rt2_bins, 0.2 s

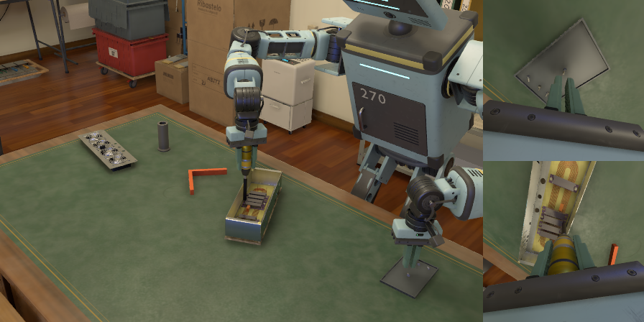R 561 -182 150, 1 3 -100, 89 -46 0, 32. L 475 334 39, 1 -1 -100, 70 -71 1, 7. Base. Camera 1550 775 918, -62 -62 -48, -71 70 2

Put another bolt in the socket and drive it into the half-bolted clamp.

0 128 128 127 128 128 128 254 128 128 128 128 128 128 235 128 128 128
